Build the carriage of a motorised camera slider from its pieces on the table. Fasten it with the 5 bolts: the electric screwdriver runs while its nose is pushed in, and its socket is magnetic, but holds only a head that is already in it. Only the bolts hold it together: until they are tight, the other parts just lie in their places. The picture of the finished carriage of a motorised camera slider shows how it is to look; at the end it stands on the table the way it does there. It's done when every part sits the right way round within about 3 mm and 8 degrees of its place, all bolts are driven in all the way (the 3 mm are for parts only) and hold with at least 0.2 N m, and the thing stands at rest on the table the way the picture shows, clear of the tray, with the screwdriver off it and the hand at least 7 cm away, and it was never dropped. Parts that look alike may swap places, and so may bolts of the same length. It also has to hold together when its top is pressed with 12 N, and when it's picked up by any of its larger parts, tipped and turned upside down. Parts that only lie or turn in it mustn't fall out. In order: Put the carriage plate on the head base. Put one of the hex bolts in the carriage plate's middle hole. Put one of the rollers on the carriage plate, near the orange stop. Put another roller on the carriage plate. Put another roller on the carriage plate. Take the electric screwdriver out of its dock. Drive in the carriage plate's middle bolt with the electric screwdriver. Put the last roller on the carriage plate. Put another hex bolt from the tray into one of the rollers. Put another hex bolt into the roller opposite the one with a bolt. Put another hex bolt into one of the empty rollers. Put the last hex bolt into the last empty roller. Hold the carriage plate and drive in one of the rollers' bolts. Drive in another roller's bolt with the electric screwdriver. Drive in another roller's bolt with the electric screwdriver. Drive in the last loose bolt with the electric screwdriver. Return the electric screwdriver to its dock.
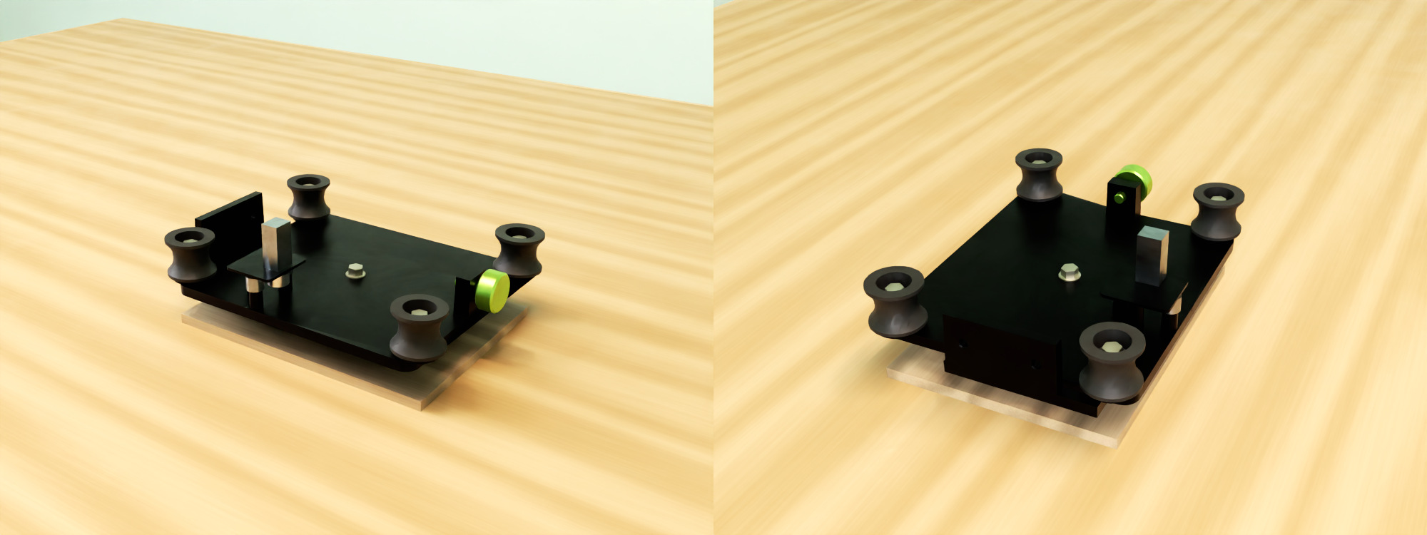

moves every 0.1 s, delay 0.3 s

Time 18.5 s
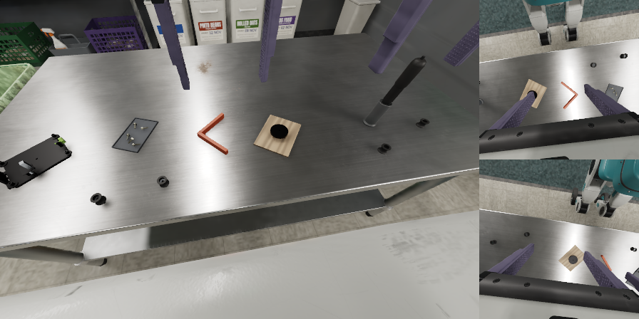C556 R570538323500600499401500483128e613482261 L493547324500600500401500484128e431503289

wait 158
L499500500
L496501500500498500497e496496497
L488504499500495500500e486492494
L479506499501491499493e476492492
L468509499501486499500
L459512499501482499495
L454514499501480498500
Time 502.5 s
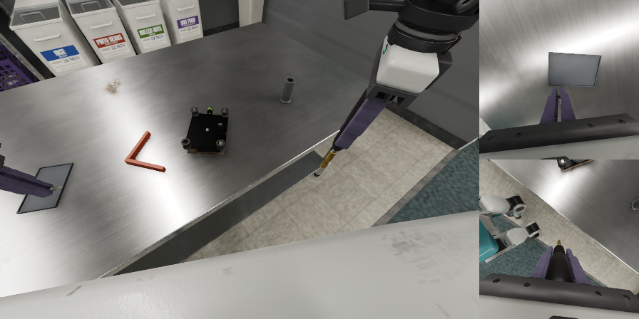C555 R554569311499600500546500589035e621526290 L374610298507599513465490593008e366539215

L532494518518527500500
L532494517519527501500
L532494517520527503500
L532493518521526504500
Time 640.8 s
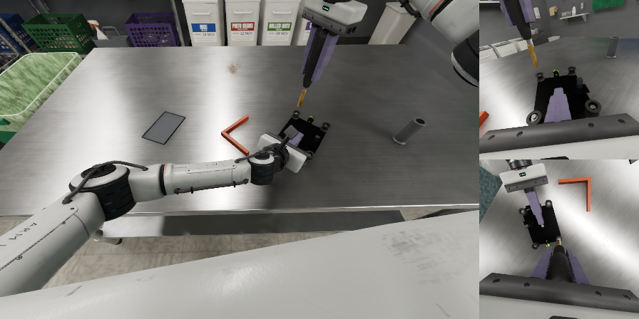C555 R552573377499600500448500585035e585525312 L550611352557540572578501437000e439574285

R483499475500482500500
R478499468500477500500e512500495
R475499464499475500500
R474500463499474501500e507498496
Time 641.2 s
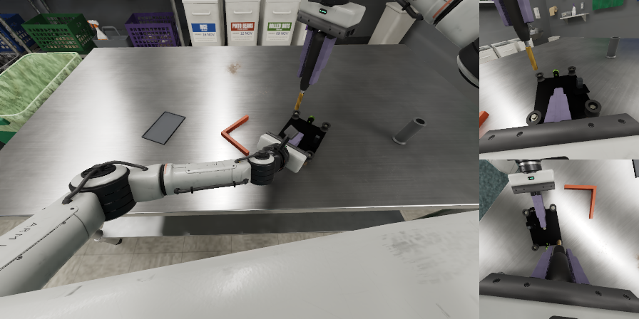C556 R548573372500600500437500578035e588526311 L550611352557540572578501437000e439574285

R476502466499476501500
R481503472499480500500
R487503481499486500500
R492504489499492500500
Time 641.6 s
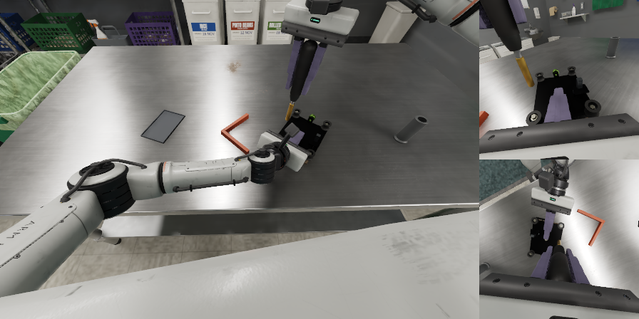C555 R537574357499600500412499547035e593526310 L550611352556540573579501439000e440574284

R496503495
hold
hold
hold
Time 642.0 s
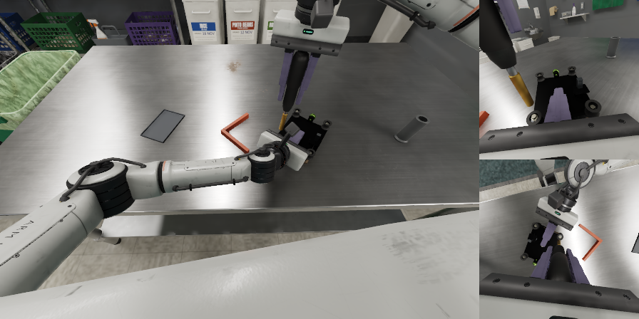C555 R531575349500600499405500531035e593526310 L550610353556540573579501439000e440574284

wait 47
R499500499
R499501498
R499504495
R499506493
R499506494
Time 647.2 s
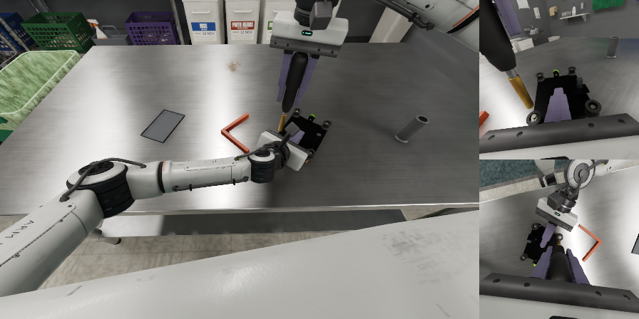C555 R531575349500600499405500531035e593526310 L550610353556540573579501439000e440574284

R500506497
R500505499
R500503500
R500501500
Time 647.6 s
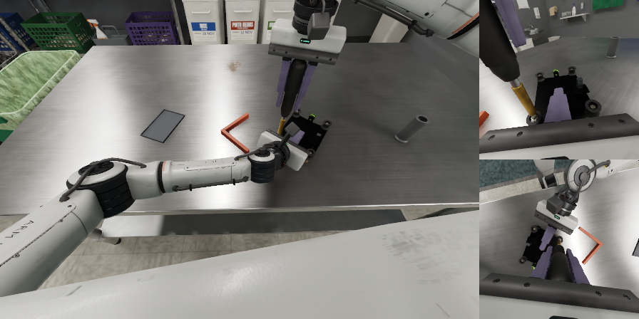C555 R531577346500600500405500531035e594527309 L550610353556540573579501439000e440574284

hold
R500503500
R500504500
R500505501
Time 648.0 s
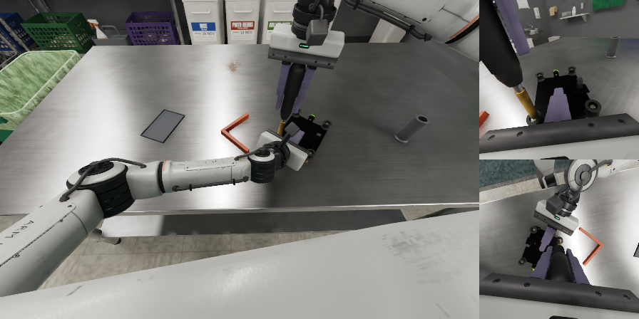C555 R531579346500600500405500531035e595528309 L550610353556540573579501439000e440574284

R500506501
R499505501
R498504501500499500500
hold
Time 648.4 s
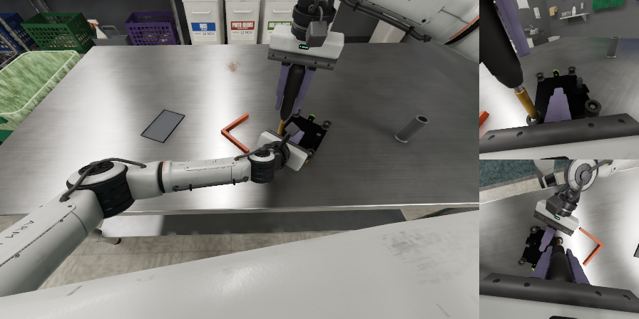C555 R531579346500600500405500531035e595528309 L550610353556540573579501439000e440574284

R497504500
R497503500
R496503500
hold
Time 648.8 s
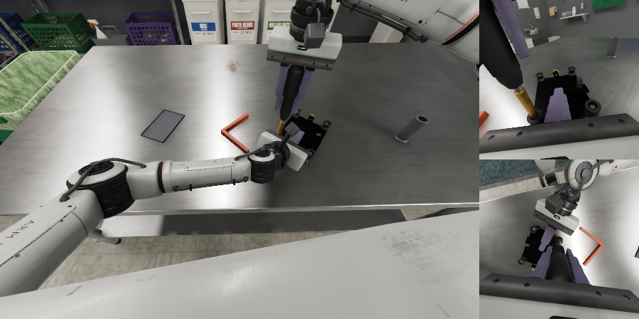C555 R530580347501600500405501530035e594528310 L550610353556540573579501439000e440574284

R497504500
hold
hold
hold
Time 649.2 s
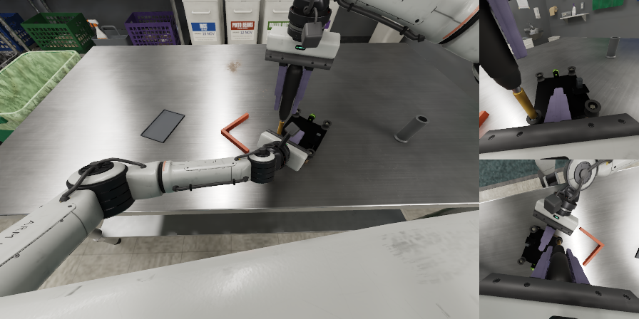C555 R530580347501600499405501530035e593528310 L550610353556540573579501439000e440574284

hold
R499504500
hold
R499503499
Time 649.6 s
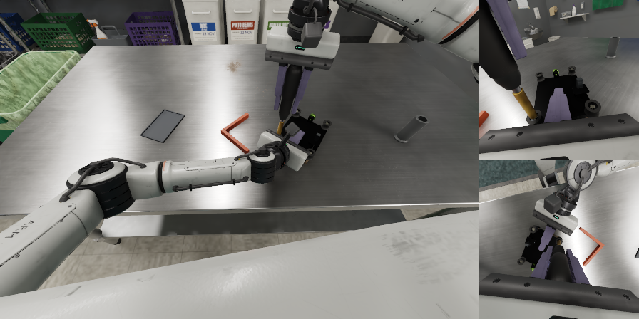C555 R530580347501600499405501530035e593528310 L550610353556540573579501439000e440574284

hold
R499502499
hold
R499502500
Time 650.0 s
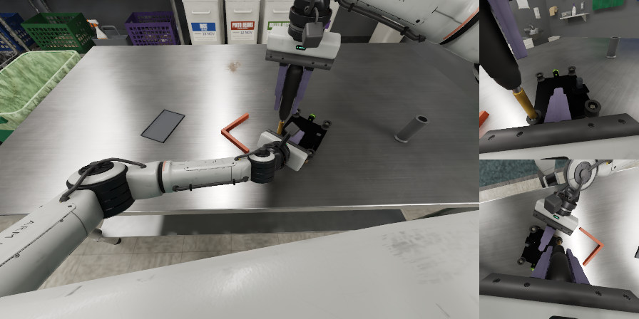C555 R530580347501600500405501530035e593528310 L550610353556540573579501439000e440574284

hold
hold
hold
hold
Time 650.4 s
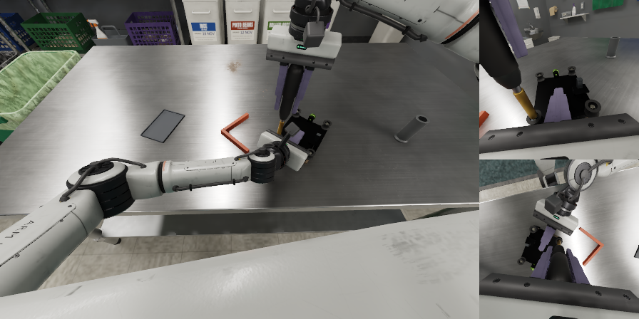C555 R530580347501600500405501530035e594528310 L550610353556540573579501439000e440574284

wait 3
R499504500
hold
R499504500
hold
R498504499
R497504499
R496504498
R496504498
R496504498499500502500
R499504499
